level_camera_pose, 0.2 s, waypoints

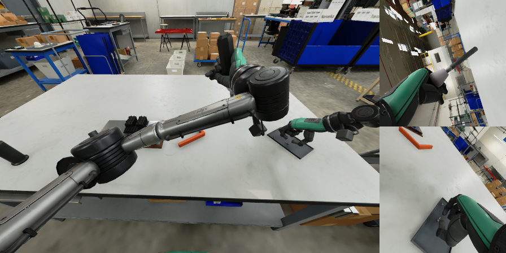R 416 415 347, -1 100 1, -63 -2 78, 5, tips 17 32 106, 18 62 108, 7 44 74, -10 40 66, -22 39 59. L 63 151 381, -67 29 68, -66 18 -73, 0, tips 15 -62 116, 21 -47 118, 3 -29 113, -9 -36 73, -23 -36 70. Base. Head 2 29. Camera 432, 0 69 73, 100 1 0
R604604337499600501437498578005t500500500i500500500m500500500r500500500l500500500 L516538345433529568434518427000t500500500i500500500m500500500r500500500l500500500 B500500500 E500500

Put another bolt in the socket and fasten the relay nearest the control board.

R604603337499600501425498566005m500500499l501500499 L516537345433529568434518427001t511487492i498511494m499502498r500497492l502496489
